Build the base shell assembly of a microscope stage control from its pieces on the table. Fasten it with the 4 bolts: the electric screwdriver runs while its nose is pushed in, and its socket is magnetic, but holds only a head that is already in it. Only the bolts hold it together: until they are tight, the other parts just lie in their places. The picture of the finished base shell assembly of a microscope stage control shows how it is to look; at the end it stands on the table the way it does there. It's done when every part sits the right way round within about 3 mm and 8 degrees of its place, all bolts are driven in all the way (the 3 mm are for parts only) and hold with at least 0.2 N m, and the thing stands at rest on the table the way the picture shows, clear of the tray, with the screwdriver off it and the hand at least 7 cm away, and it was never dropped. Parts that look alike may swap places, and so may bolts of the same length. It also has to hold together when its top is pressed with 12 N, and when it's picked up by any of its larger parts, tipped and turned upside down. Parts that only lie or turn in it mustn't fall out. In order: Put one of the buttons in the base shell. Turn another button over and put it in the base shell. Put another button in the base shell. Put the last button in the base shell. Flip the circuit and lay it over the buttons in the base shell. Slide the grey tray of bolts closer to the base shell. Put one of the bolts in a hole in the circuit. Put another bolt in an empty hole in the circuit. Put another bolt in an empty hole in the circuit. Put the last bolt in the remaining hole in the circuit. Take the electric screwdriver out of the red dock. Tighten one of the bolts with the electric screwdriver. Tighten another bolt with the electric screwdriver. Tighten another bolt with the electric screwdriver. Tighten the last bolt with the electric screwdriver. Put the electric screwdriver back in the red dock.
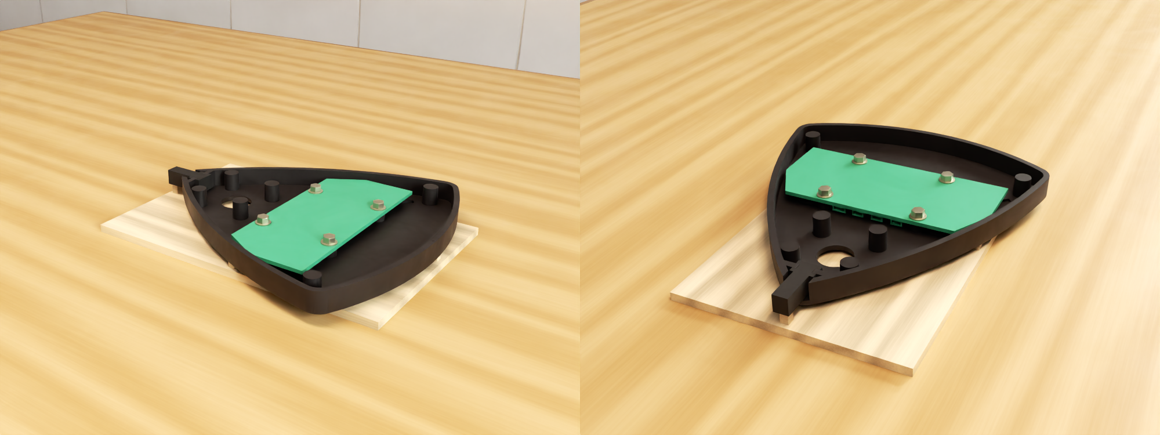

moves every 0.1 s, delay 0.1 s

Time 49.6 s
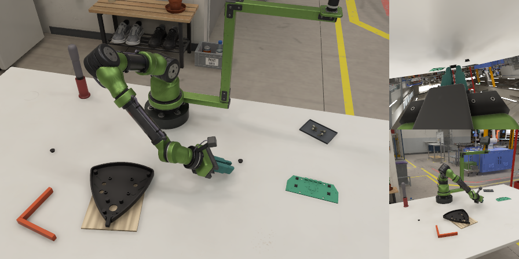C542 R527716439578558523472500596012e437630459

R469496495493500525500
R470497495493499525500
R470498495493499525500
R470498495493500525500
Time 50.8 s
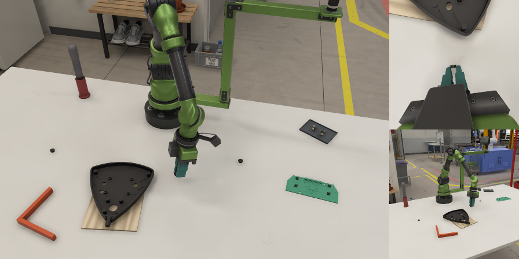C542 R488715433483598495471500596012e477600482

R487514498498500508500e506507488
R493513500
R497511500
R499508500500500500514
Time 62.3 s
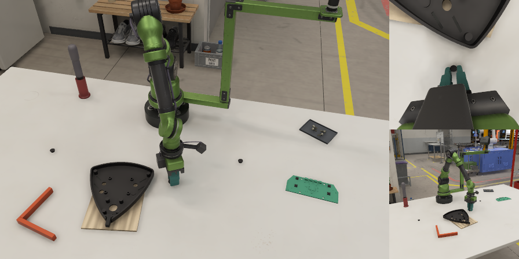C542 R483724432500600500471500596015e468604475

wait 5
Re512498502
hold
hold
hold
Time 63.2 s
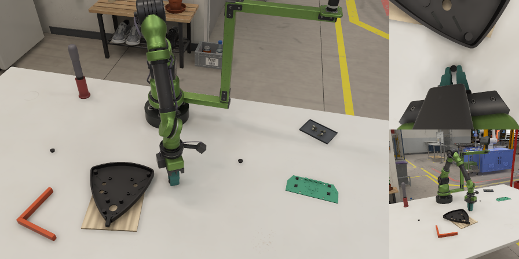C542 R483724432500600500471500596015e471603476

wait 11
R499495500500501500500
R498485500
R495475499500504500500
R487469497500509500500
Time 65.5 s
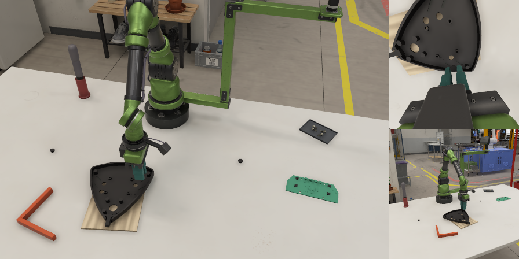C542 R457712426500600500513500599015e464601482

R499514500
R500507500
hold
hold
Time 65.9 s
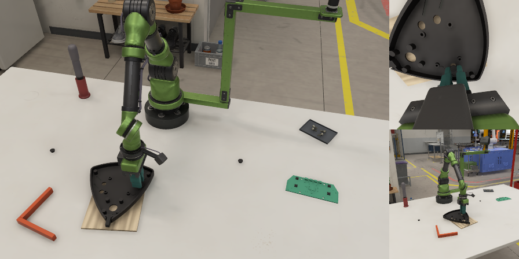C542 R456719426500600500516500599015e463603477

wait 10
R500501500
R499504500
R499506500
R500505500
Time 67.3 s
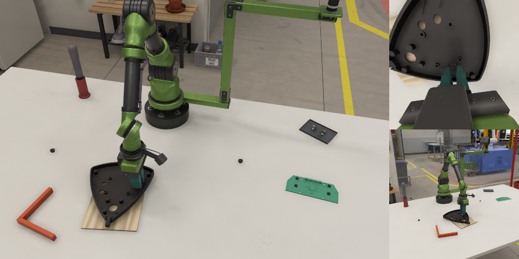C542 R456720425500600500516500599015e463604476

hold
hold
R500500500
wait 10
R500500500500500500514
R500500500500500500505
hold
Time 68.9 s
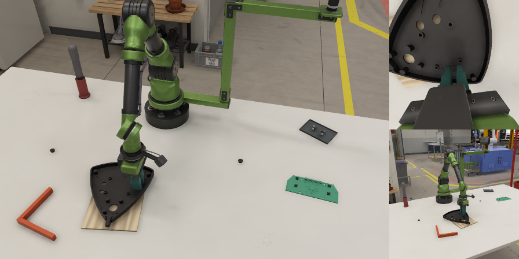C542 R456721425500600500516500599015e463604475

hold
hold
hold
hold
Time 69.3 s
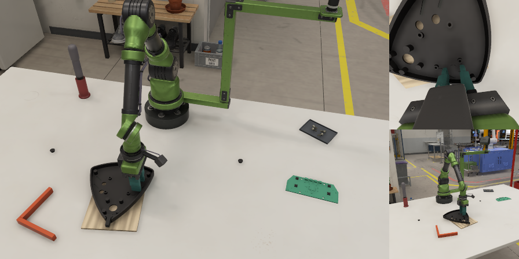C542 R456721426500600500516500599029e463604475

hold
hold
hold
hold
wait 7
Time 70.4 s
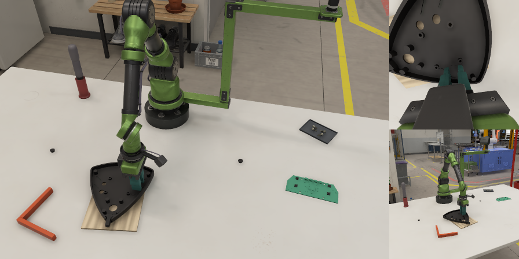C542 R456721425500600500516500599020e463604475

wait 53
R500494500
R501483500
R509476502500499500500
R523474506500498500500
R535478511500497500505
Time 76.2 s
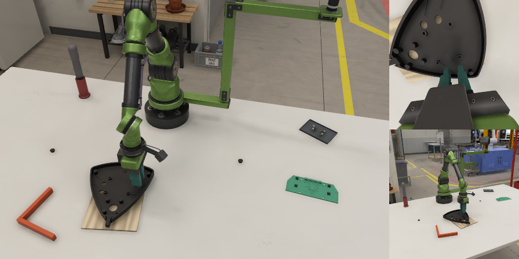C542 R457715426500600500516500599020e464602480

R542485514500496500500
R545490515500496500504
R545494516500496500500
R545497516500496499500
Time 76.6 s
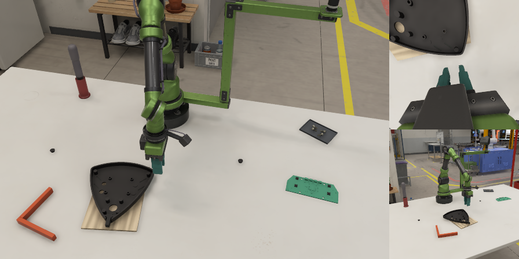C542 R475707431499600499510501599025e471597489

R544499515501495499500
R544499514501495500500
R544499515500496500500
R544500515500496499505
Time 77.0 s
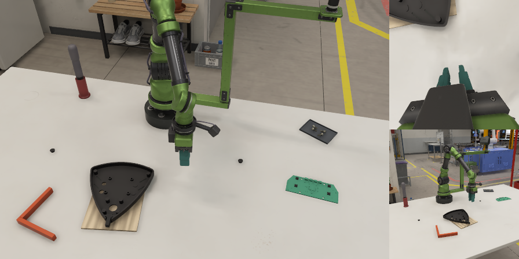C542 R494706438499600500503500600024e476596493

R544503514500495499500
R545505514500495499500
R545506514500496499500
R544508514500496500500
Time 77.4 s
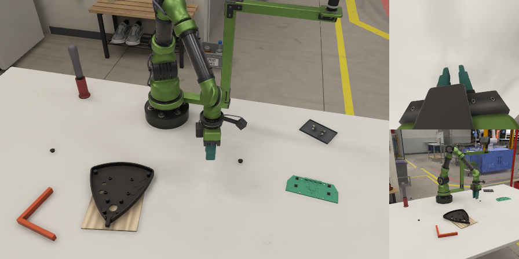C542 R512707444500600499497501600024e481597492

R543511513500496500497
R540515512500496499500
R534518511500497499500
R524520508
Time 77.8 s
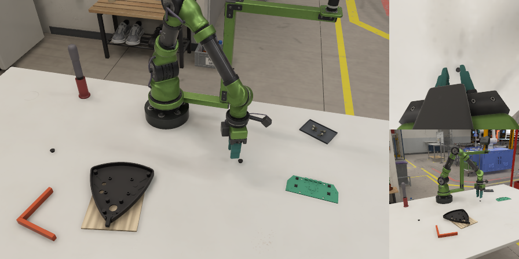C542 R531711451500600499491501600029e490600486

R513520504
R505515501
hold
R500501500
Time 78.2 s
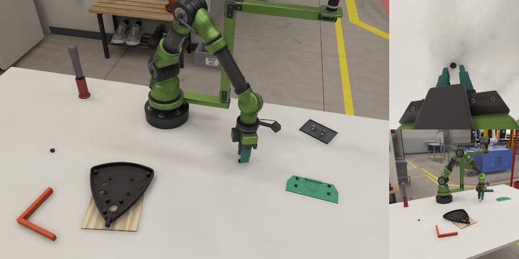C542 R540720454500600500489500599026e497605482

hold
hold
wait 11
R500502499
R500505499
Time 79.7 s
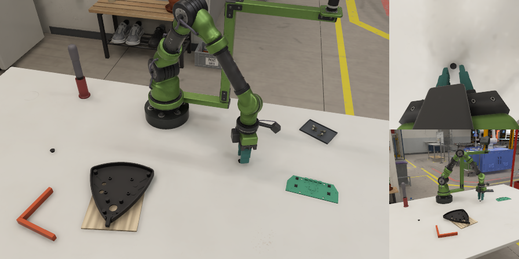C542 R540721454500600499489501599026e497605481

R500506499
R500506500
R500504500
R500503500
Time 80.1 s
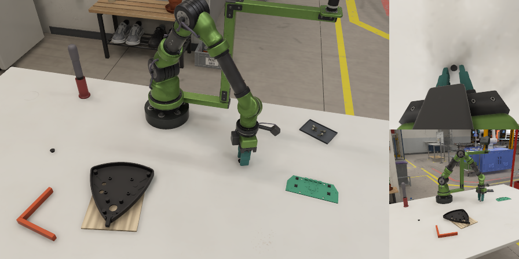C542 R540723453500600499489501599026e498606480

R500501500500500500474
hold
hold
hold
hold
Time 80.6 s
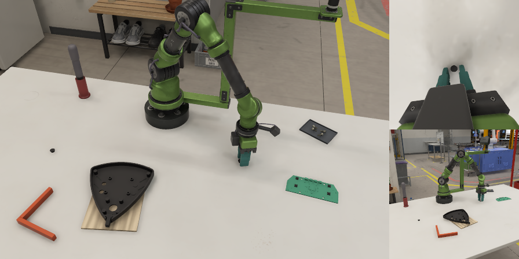C542 R540724453500600499489501599026e498606480

hold
hold
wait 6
Re510498511
hold
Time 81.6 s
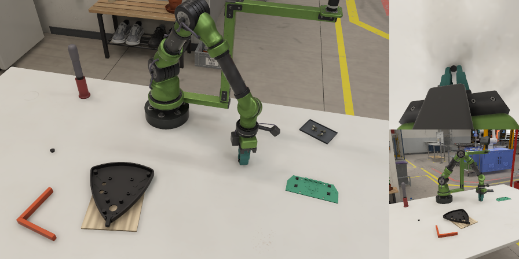C542 R540724453500600499489501599015e498606480

hold
hold
hold
R500501500
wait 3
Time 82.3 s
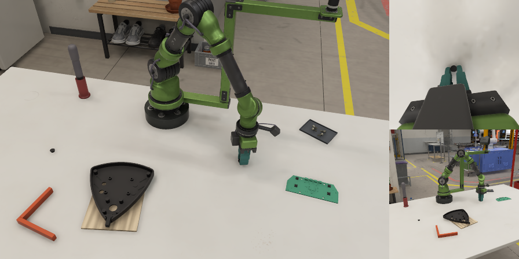C542 R540724453500600499489501599015e501606483

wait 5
R500500500
R498492500
R495481499
R483476495500502500500
R468476490500504500500
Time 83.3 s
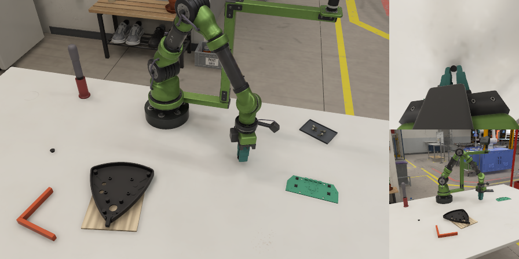C542 R538718453500600499489501599015e498603485

R459480487500505500500
R456485486500505501500
R455489486500505501500
R454492487501506501500
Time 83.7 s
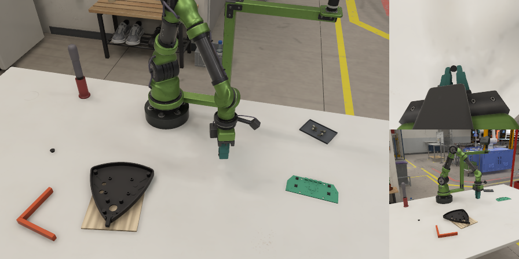C542 R520710447500600499497501600015e487598491

R453494487500506501500
R454494486500506500500
R454495486500506500500
R454496486500506501500
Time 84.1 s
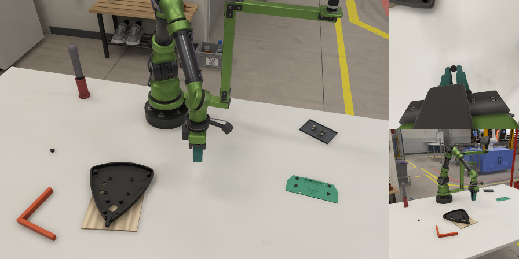C542 R499707441501600499506501600015e480596494

R453498486500506501500
R453500485500505501500
R453501485500505500500
R453501485500506500500
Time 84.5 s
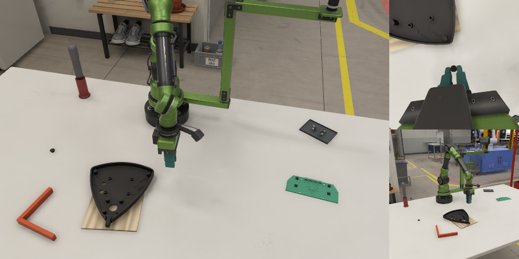C542 R481706435500600500514500599015e475596492

R453502485500506501500
R453502486500506501500
R454504486500505501500
R454505486500505501500
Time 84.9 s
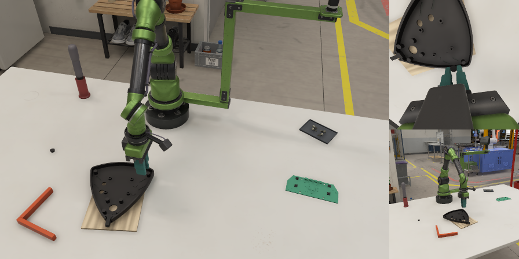C542 R458707427500600500524500597015e471598486

R455507486499505500500
R456509486499505500500
R460512488500504501500
R465515491500503501500
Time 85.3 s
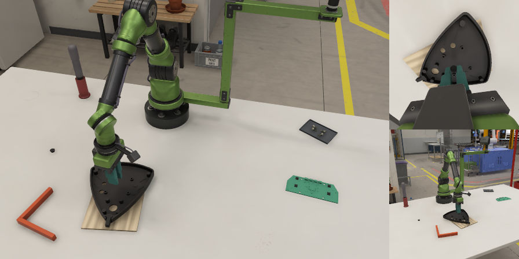C542 R438711421500600500531500595015e464603477

R477517494
R491517497
R498511498
R500504500
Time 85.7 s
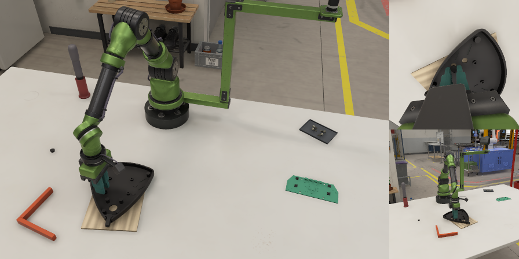C542 R430718419499600500533500595015e458608470

hold
hold
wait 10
R500501500
R500504499
